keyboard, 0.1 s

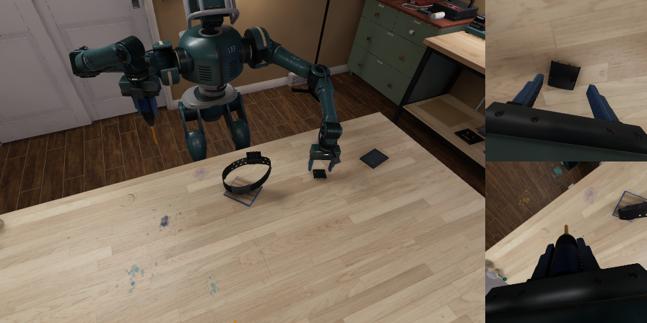R -312 557 762, -1 100 0, 100 1 3, 38. L 334 885 810, -1 100 1, -100 -1 3, 75. Base. Camera 1691, 0 72 69, 100 0 0

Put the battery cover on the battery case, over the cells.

R> x10 L> f1 w1
